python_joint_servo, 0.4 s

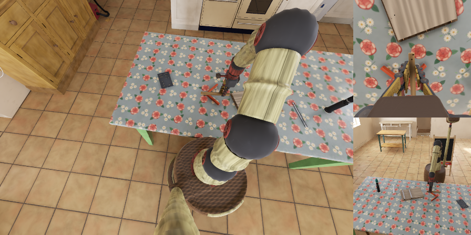R joints 36 11 38 95 -1 35 76, 445 -309 844, 0 -1 -100, -93 38 0, 16. Torso joints 175. Base. Camera 33 169 1644, 38 -13 -91, -31 -95 0
arm.servo_j([0.635, 0.200, 0.672, 1.657, -0.011, 0.612, 1.331])
arm.gripper.move(0.016)
torso.move(0.175)
base.move(0.000, 0.000, 0.000)

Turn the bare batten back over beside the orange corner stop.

arm.servo_j([0.555, 0.184, 0.675, 1.670, -0.084, 0.582, 1.083])
arm.gripper.move(0.000)
